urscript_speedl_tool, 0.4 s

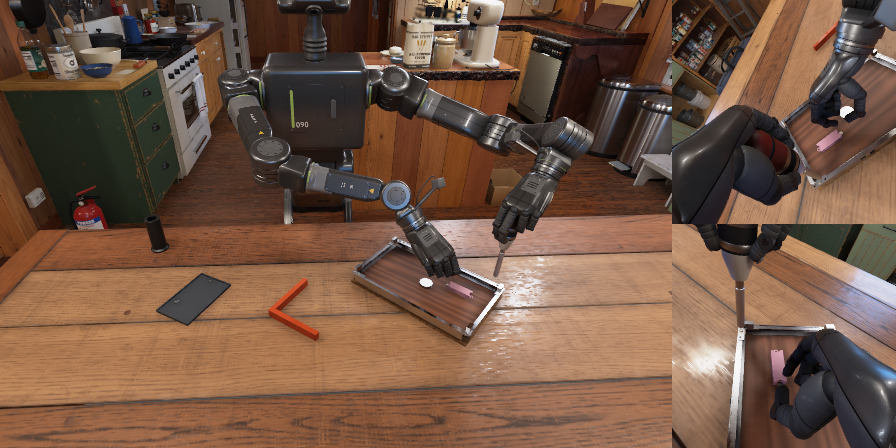R 266 600 731, 38 91 17, 41 0 -91, 4, tips 17 33 106, 18 61 108, 6 43 74, -10 40 66, -21 39 59. L 373 478 708, -4 100 4, 74 1 68, 27, tips 15 -25 124, 24 -66 125, 7 -68 125, -10 -43 56, -22 -41 51. Base. Camera 658, 0 54 84, 100 0 0

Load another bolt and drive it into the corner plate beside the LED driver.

speedl(in_tool([0.000, 0.000, 0.000, 0.00, 0.00, 0.00]), a=5) # right
rq_move(243) # right
set_thumb([0.000, 0.000, 0.000]) # right
set_index([0.000, 0.000, 0.000]) # right
set_middle([0.000, 0.000, 0.000]) # right
set_ring([0.000, 0.000, 0.000]) # right
set_little([0.000, 0.000, 0.000]) # right
speedl(in_tool([0.005, 0.005, 0.008, 0.00, 0.00, 0.00]), a=5) # left
rq_move(221) # left
set_thumb([0.000, 0.000, 0.000]) # left
set_index([0.000, 0.000, 0.000]) # left
set_middle([0.000, 0.000, 0.000]) # left
set_ring([0.000, 0.000, 0.000]) # left
set_little([0.000, 0.000, 0.000]) # left
set_base([0.000, 0.000, 0.000])
